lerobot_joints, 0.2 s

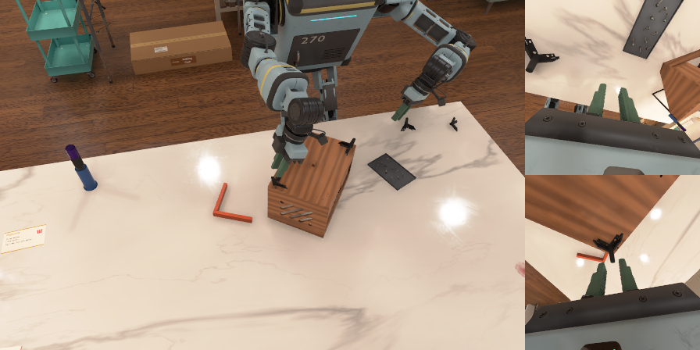R joints 125 17 -105 35 -95 93 -82, 701 -326 230, 5 -34 -94, 99 16 0, 23. L joints 71 52 -47 118 82 -80 -96, 450 183 121, 6 -47 -88, 49 -75 43, 24. Torso joints 407. Base. Camera 1422 -511 1082, -63 12 -76, 20 98 -1
{"right_j1.pos": 125.3, "right_j2.pos": 16.6, "right_j3.pos": -105.3, "right_j4.pos": 35.3, "right_j5.pos": -94.7, "right_j6.pos": 92.6, "right_j7.pos": -81.8, "right_grip.pos": 21, "left_j1.pos": 71.3, "left_j2.pos": 52.2, "left_j3.pos": -47.3, "left_j4.pos": 117.6, "left_j5.pos": 82.4, "left_j6.pos": -80.3, "left_j7.pos": -96.5, "left_grip.pos": 22, "t1.pos": 406.9, "forward.pos": 0.0, "left.pos": 0.0, "turn_left.pos": 0.0}

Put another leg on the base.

{"right_j1.pos": 125.3, "right_j2.pos": 16.6, "right_j3.pos": -105.3, "right_j4.pos": 35.3, "right_j5.pos": -94.7, "right_j6.pos": 92.6, "right_j7.pos": -81.8, "right_grip.pos": 21, "left_j1.pos": 72.6, "left_j2.pos": 56.5, "left_j3.pos": -50.4, "left_j4.pos": 122.3, "left_j5.pos": 79.6, "left_j6.pos": -86.7, "left_j7.pos": -106.1, "left_grip.pos": 22, "t1.pos": 406.9, "forward.pos": 0.1, "left.pos": -0.1, "turn_left.pos": 0.0}
